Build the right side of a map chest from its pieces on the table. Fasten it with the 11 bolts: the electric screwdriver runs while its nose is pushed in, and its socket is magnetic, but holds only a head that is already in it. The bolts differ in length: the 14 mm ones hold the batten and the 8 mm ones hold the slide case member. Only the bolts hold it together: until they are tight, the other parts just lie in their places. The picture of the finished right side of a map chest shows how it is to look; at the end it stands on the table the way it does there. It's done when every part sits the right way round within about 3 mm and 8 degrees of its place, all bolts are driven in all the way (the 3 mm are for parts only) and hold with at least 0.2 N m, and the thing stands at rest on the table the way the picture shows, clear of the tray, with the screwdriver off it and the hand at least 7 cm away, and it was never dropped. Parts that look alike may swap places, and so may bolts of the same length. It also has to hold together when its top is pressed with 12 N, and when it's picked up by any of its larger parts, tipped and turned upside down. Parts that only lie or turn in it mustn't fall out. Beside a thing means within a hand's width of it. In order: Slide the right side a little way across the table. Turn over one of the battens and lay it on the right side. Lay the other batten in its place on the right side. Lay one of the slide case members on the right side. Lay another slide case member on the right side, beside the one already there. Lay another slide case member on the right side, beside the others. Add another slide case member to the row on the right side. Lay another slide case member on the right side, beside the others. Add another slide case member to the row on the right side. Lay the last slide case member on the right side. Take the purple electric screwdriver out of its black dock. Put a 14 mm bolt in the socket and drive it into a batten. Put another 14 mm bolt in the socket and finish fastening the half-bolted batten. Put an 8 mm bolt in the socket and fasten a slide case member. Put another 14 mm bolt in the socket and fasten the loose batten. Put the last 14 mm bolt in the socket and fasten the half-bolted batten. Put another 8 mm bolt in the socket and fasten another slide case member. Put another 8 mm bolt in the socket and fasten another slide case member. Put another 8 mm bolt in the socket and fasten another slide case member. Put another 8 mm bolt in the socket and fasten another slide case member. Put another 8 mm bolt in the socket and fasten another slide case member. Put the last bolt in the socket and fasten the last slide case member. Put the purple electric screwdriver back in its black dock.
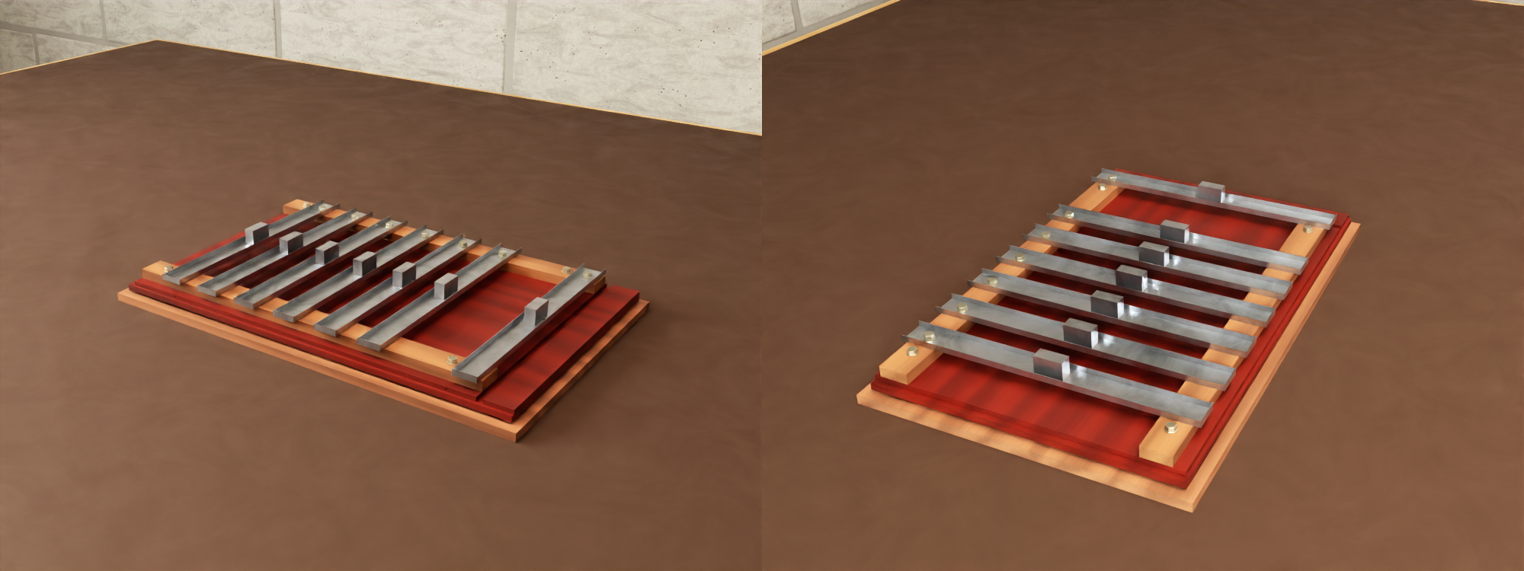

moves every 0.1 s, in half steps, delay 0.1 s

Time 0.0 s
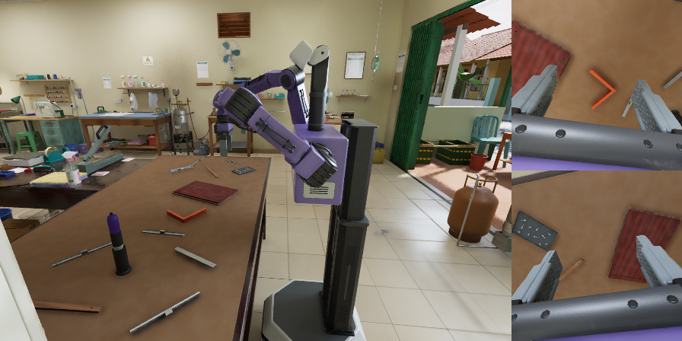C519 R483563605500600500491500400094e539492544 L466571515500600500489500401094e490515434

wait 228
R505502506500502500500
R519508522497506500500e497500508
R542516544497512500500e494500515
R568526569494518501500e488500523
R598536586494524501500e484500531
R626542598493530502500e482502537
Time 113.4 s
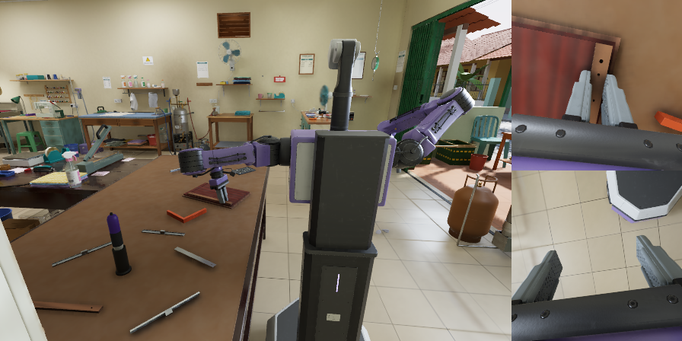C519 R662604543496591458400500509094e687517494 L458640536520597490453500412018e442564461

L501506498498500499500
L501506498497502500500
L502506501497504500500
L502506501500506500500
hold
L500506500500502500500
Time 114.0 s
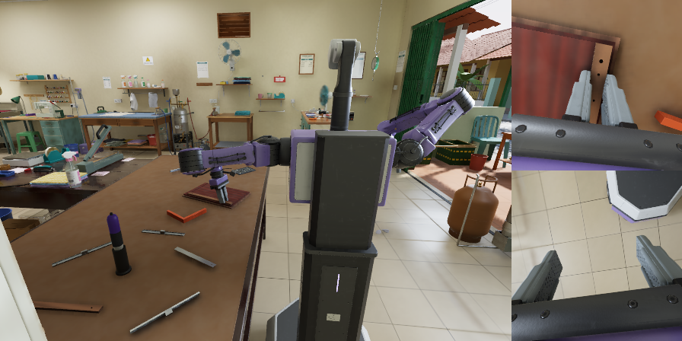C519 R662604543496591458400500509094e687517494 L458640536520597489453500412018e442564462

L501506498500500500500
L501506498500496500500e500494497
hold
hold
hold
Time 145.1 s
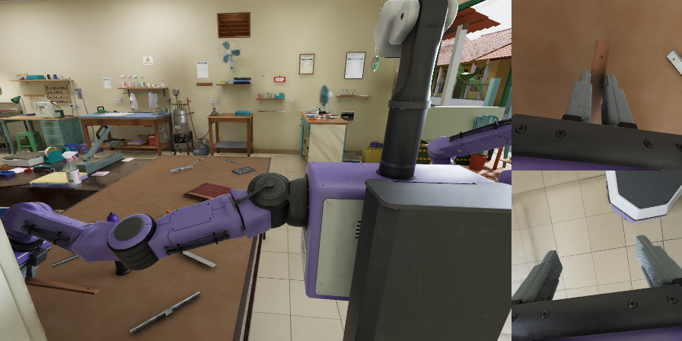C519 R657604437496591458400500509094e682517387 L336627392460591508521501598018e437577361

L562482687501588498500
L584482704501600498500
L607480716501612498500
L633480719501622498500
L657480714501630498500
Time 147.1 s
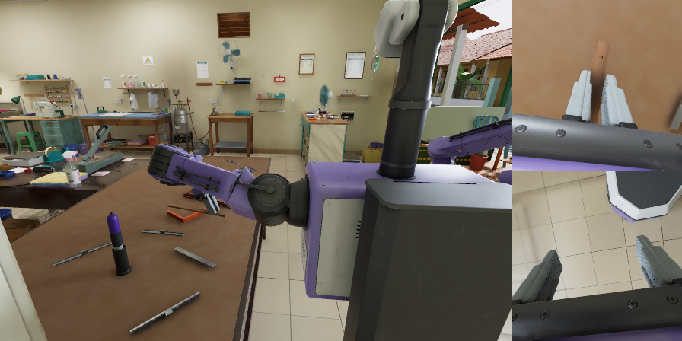C519 R657604437496591458400500509094e682517387 L458624478538591485462500408018e441549406

hold
L505500496
hold
hold
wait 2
B502500500
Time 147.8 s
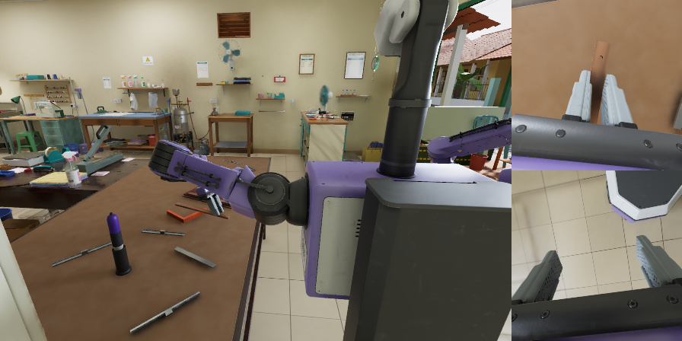C519 R657604437496591458400500509094e682517388 L461624476537591481453500412018e442546407

B508500500
L500500500 B518500500
B530500500
B541500500
B551500500
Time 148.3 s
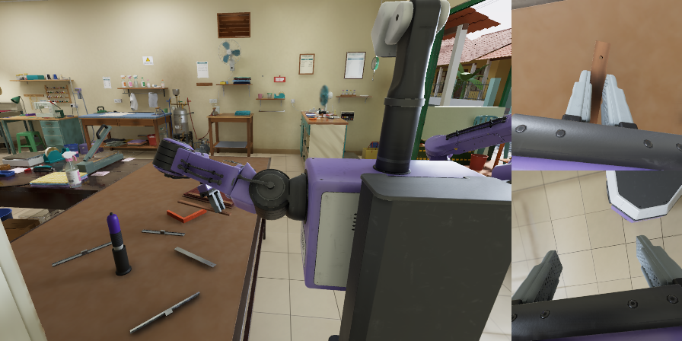C519 R658603444496591458400500510094e683517394 L462624484537591481453501412018e443546414

B559500500
B565500500
B569500500
B572500500
B573500499
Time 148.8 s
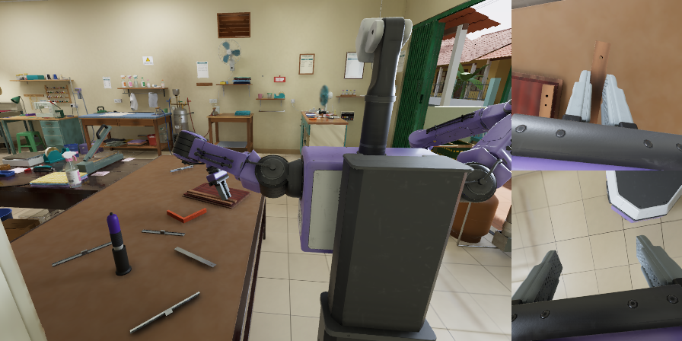C519 R661604476496591458400500510094e686517423 L465624516537591481453500412018e446546443

B571500499
R501500498 L502500501 B568500499
B563500499
B556500499
B547500499
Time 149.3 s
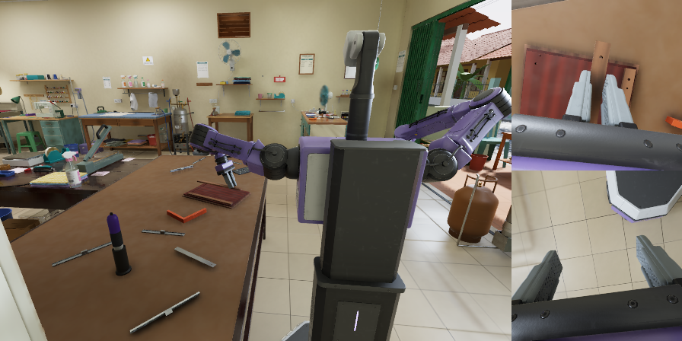C519 R665604510496591458400500510094e690517457 L469624551537591480453500412018e450546479

B537500500
R498498496 L498496493 B526500500
B514500500
hold
hold
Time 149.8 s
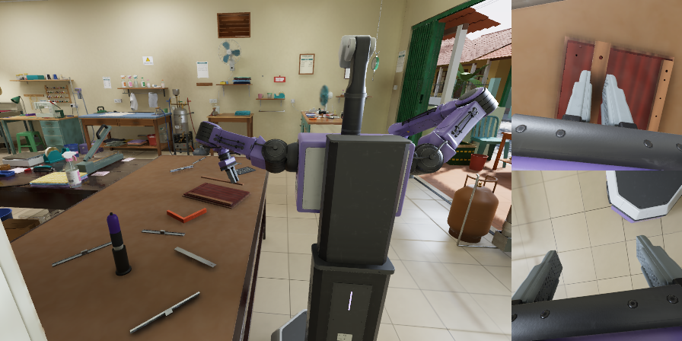C519 R667604524496590458400500510094e692517474 L471624565537591480453500412018e452546495

L500498497
L502500501
hold
hold
hold
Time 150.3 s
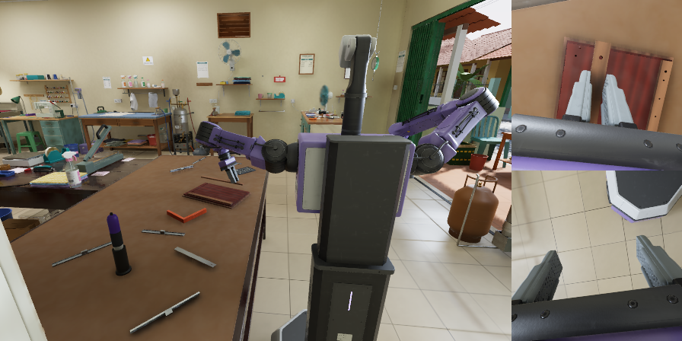C519 R667604524496591458401500510094e692517474 L471624565537591480453500412018e452546496

hold
hold
hold
hold
hold
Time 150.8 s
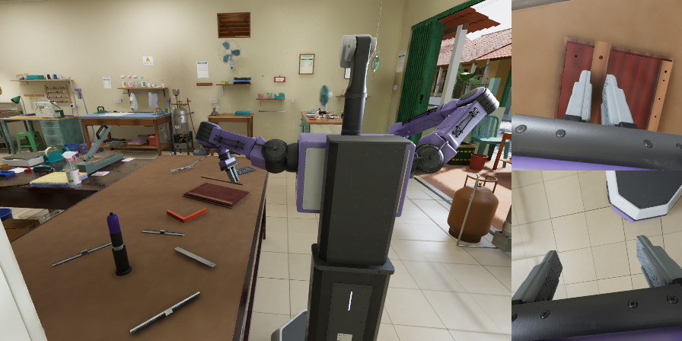C519 R667604523496591458401500510094e692517474 L471624564537591480453500412018e452546496

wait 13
L502502501
L506510509
L511520518
L517536530
L521548538500498497500
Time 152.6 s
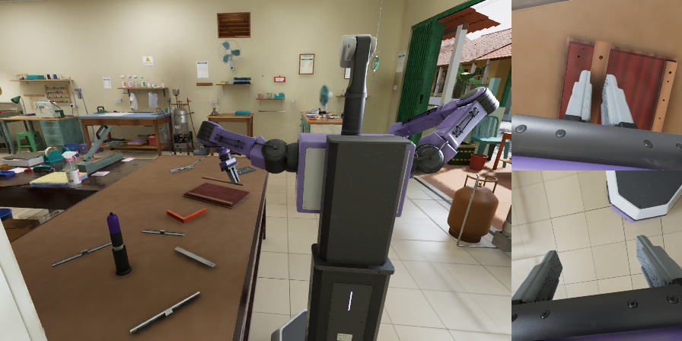C519 R667604523496591458401500510094e692517474 L472626566537591480453500412018e453546498

L521552536
L518550529
L511542516
L504534508
L499524502
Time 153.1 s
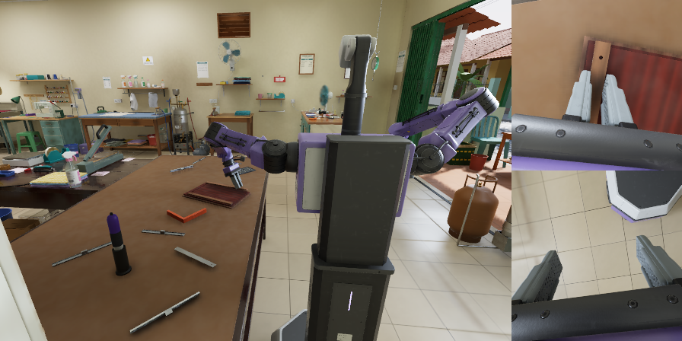C519 R667604523496591458401500510094e692517474 L476636572538590480453500412018e458549507

L500516500
L500510500
L500506500
L496504502
L494504501
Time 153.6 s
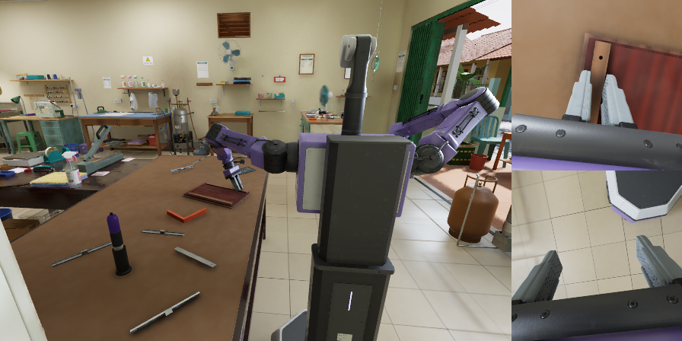C519 R667604523496591458401500510094e692517474 L476639572538590480453500412018e459551509

L494504498
L495504496
L498504496
L502504497
L503504500
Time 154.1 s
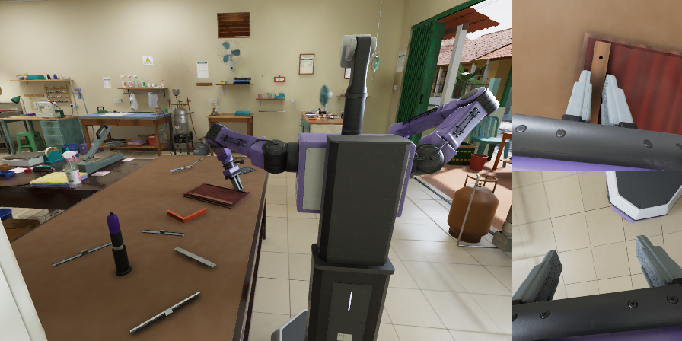C519 R667604523496591458401500510094e692517474 L475639572539590481453501412018e459551508

L504504501
L504504505
L501504506
L498504506
L494504505
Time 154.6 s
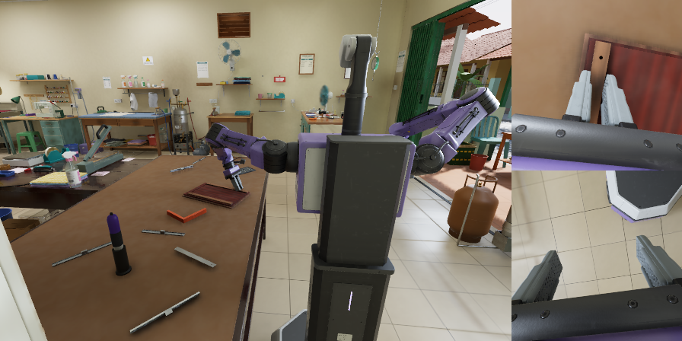C519 R667604523496591458400500510094e692517474 L476639572538590480453500412018e459551509

L493504502
L493504500
L494504498
L496504495
L498506496
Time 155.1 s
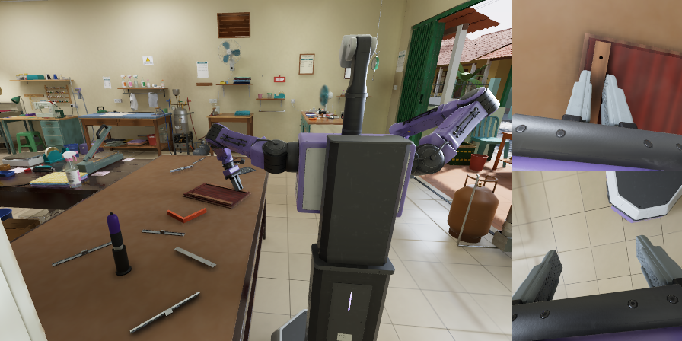C519 R667604523496591458401500510094e692517474 L475639572539590480453501412018e459551509

L498506499499498502500
L498506499499496502500
L500506497498494499500
L498506499
L498506499498498499500
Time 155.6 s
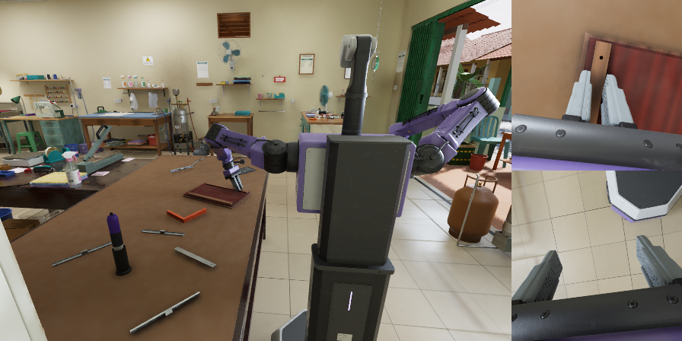C519 R667604523496591458401500510094e692517474 L475639572539590481455501411018e459551508

L500506500499502502500
L500506500499506502500
L500506500499508502500
L499508502500508500500
hold
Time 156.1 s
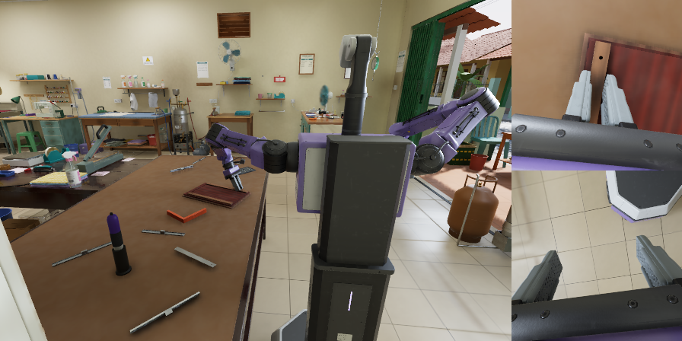C519 R667604523496591458400500510094e692517474 L475639572539590480453500412018e459551509

L499508502500502500500
L500506500502498501500
L500506500500496503500
hold
hold
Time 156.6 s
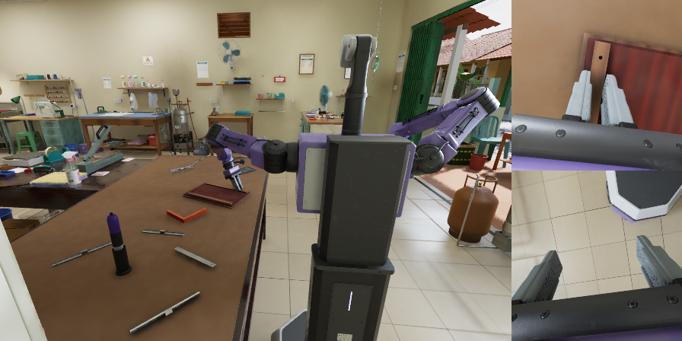C519 R667604523496591458401500510094e692517474 L475639572538590480453501412018e459551509

L500506500500498500500
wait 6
L500504500
L500502500
L500498500
L501494498
L504492498
L505494496
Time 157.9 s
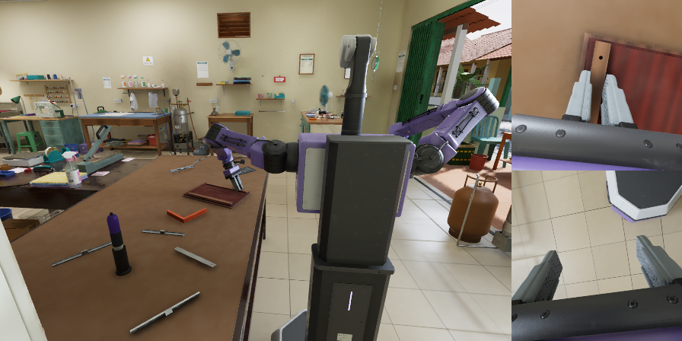C519 R667604523496591458401500510094e692517474 L476639572538590480453500412018e459551508

L505498496
L504502498
L500504500
L500506500
L497506500
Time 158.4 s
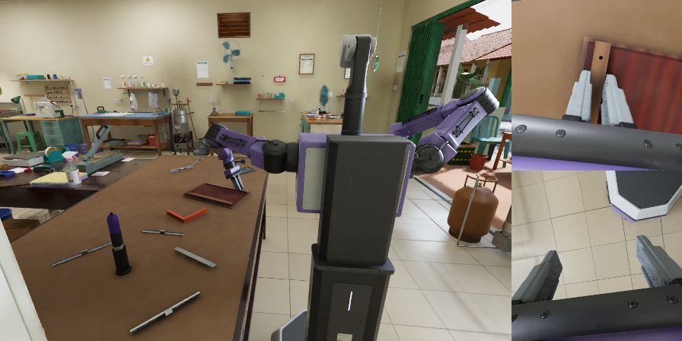C519 R667604523496591458401500510094e692517474 L476639572538590480453500411018e458550508

L496506499
hold
L495508496
L498508493
L500508493
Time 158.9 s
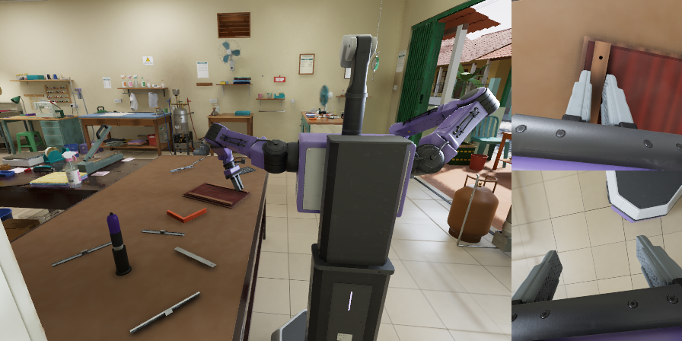C519 R667604523496591458401500510094e692517474 L476639572538590481453501412018e458551508

L504508495
L505508496498500499500
L507508500
L505508504
hold
L498508506
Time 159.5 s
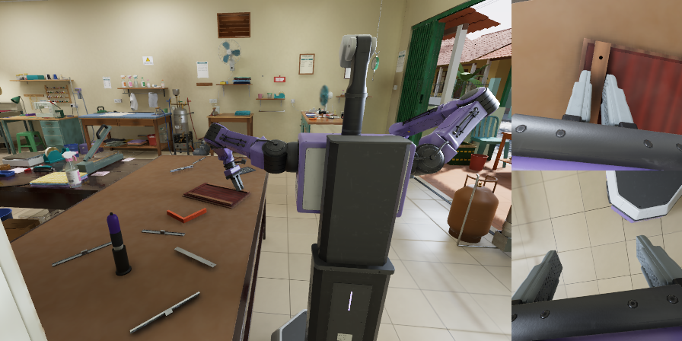C519 R667604523496591458400500510094e692517474 L477639572538590480454500411018e458551508

L495508504
L493508502
L493508500
L494508498
L495508496
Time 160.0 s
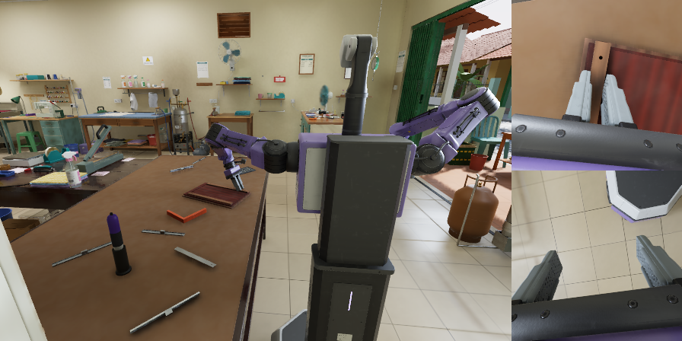C519 R667604523496591458401500510094e692517474 L477639572539590480454501411018e459551508

L497508498
L498508499499498502500
L498510499499496502500
L497510498
hold
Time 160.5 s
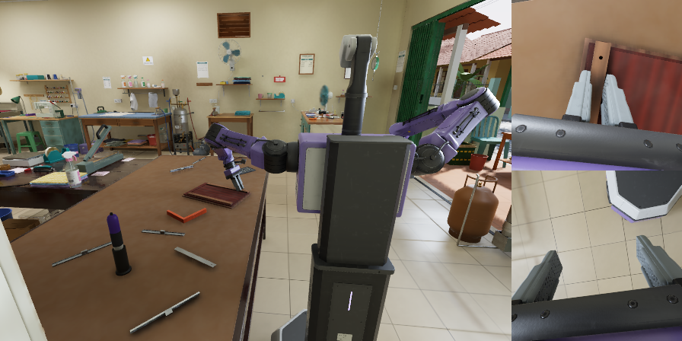C519 R667604523496591458401500510094e692517474 L477639572539590481454501411018e458551508

hold
L496510499498502499500
L497510500498504499500
L497510500500508500500
hold
hold
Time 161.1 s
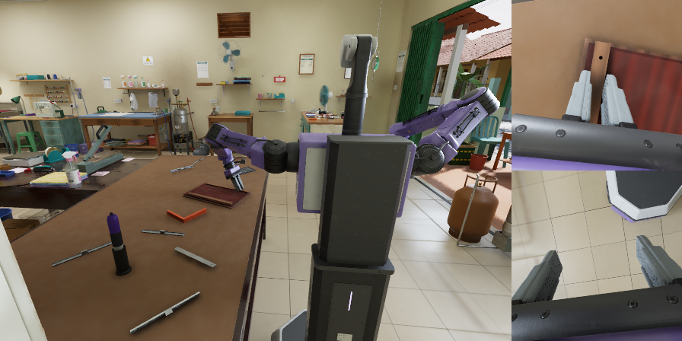C519 R667604523496591458401500510094e692517474 L477639572539590480453501412018e459551508

L497510500499502502500
L496510499500498503500
L496510499500496503500
hold
hold
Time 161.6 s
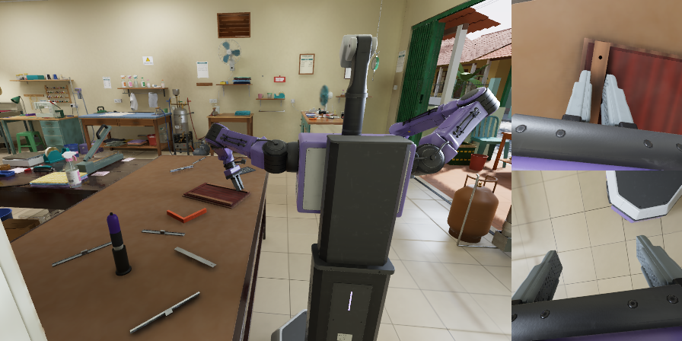C519 R667604523496591458401500510094e692517474 L477639572538590480453501412018e459551508

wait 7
L496508499
L496504499
L496500499
L496498499
hold
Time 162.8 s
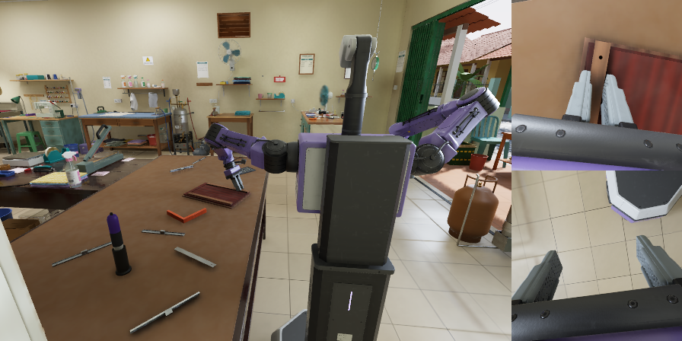C519 R667604523496591458401500510094e692517474 L477639572538590480453501412018e458551508

L497498500500500500500
L497502500
hold
L496506502
L493506502
L492506501
L491506498
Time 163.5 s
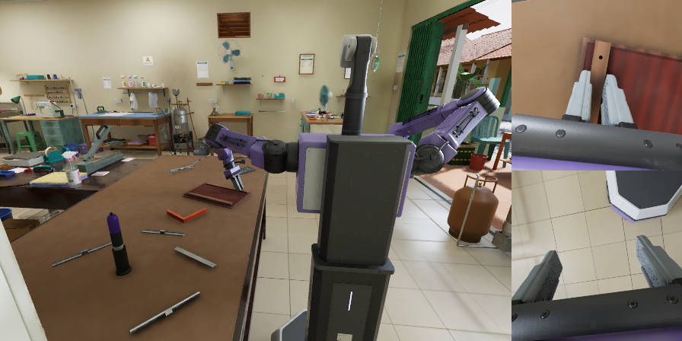C519 R667604523496591458401500510094e692517474 L477639572538590480453501412018e458551508

L494506495
L498506493
L502506494
L504506498
L508506503
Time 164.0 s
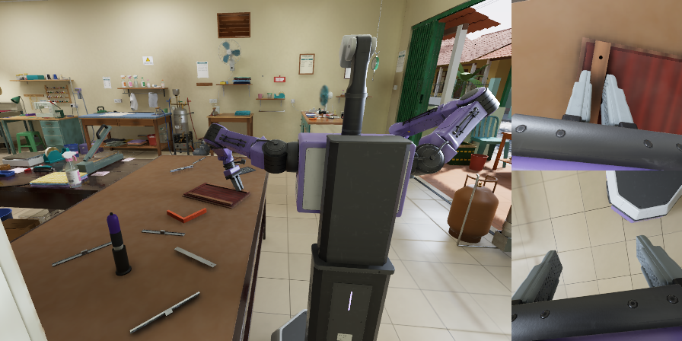C519 R667604523496591458401500510094e692517474 L476639571538590481453501412018e458551507

L505506506
L503506510
L496506509
L490506507
L490506500
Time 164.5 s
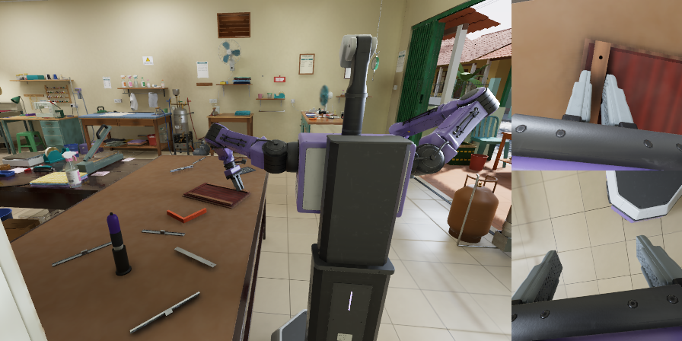C519 R667604523496591458400500510094e692517474 L477639572538590480453500412018e459551508

L487506498
L488506493
L492506491
L496508495499498502500
L500508500499496502500
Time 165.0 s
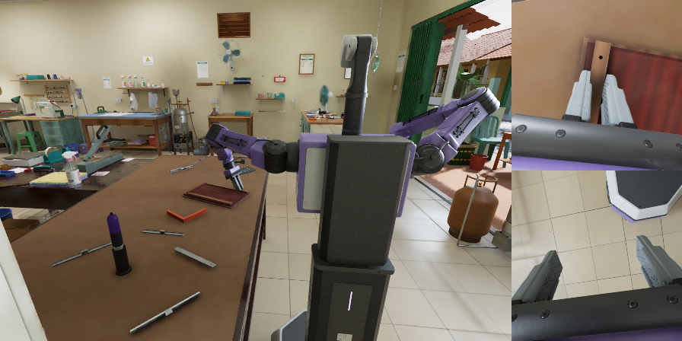C519 R667604523496591458401500510094e692517474 L476639572539590480453501412018e458551508

L500508500499494502500
hold
hold
L498508499498498499500
L500508500498502499500
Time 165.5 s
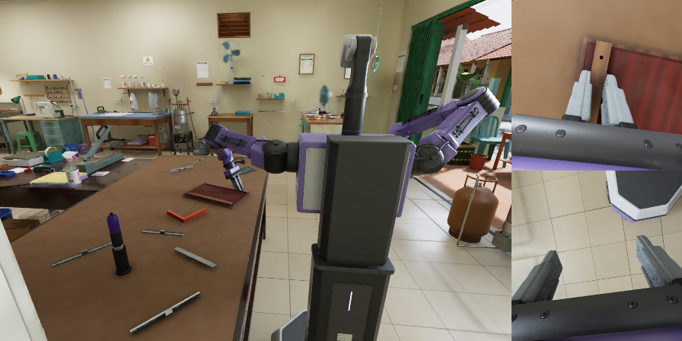C519 R667604523496591458400500510094e692517474 L476639572538590481454501411018e458551507

L499510502498504499500
L500508503500506500500
L500508503500508500500
hold
L499508502500502500500
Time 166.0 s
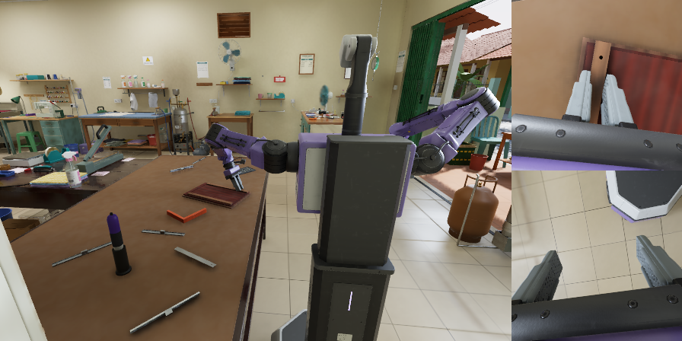C519 R667604523496591458400500510094e692517474 L476639572539590479452500412018e459551508

L500508500502496501500
L500506500502494501500
hold
L500506500
hold
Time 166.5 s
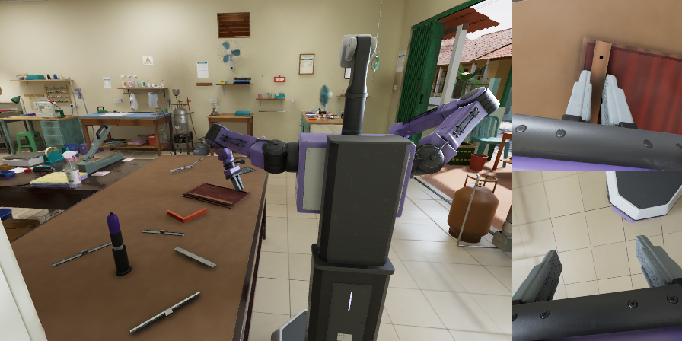C519 R667604523496591458401500510094e692517474 L476639572538590480453501412018e458551508

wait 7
L500504500
L500500500
L497498500
L497496500
L496498502
L498502503
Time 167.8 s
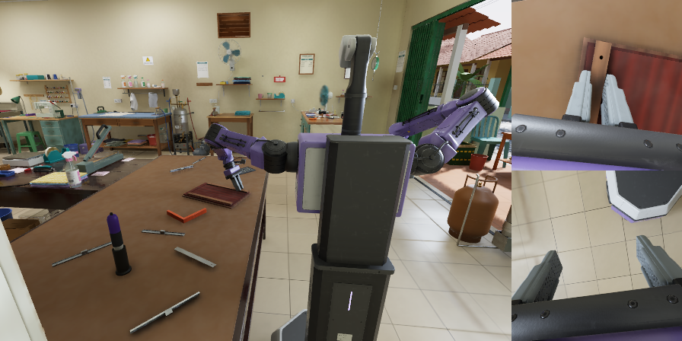C519 R667604523496591458401500510094e692517474 L476639572539590480453501412018e458551508

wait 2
L497504500
hold
L493506500
L490506500
L490506497
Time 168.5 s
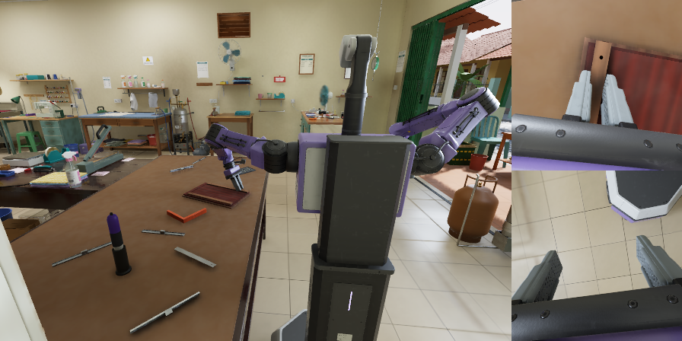C519 R667604523496591458401500510094e692517474 L476639572539590480453501412018e458551508

L492506494
L498506493
L502506497
L506506499
L508506503
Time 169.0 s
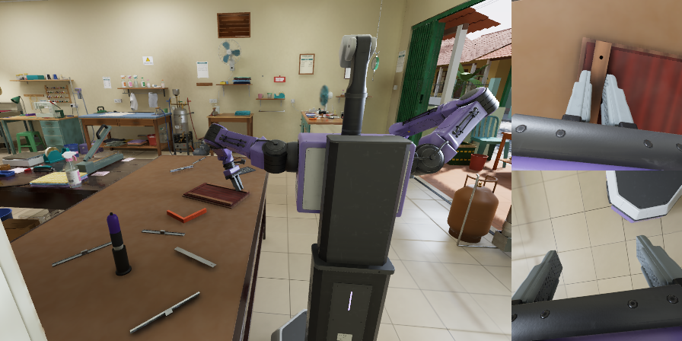C519 R667604523496591458401500510094e692517474 L476639572538590481453501412018e458551507

L505506506
L501506508
L494506508
L491506506
L489506502
